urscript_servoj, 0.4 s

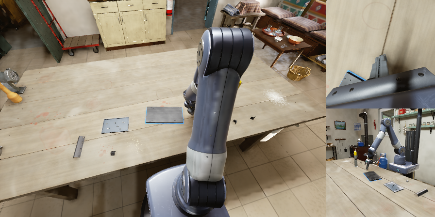R joints 17 37 108 -37 27 -106, 434 -181 29, 12 -32 -94, -86 -50 6, 0. Torso joints 430. Base. Camera 14 134 689, 60 -16 -78, -25 -97 0
servoj([0.3042, 0.6499, 1.8889, -0.6510, 0.4632, -1.8466])
rq_move(254)
set_torso([0.430])
set_base([0.000, 0.000, 0.0000])

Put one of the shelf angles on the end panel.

servoj([0.1735, 0.6691, 1.7596, -0.5610, 0.6649, -1.6327])
rq_move(255)
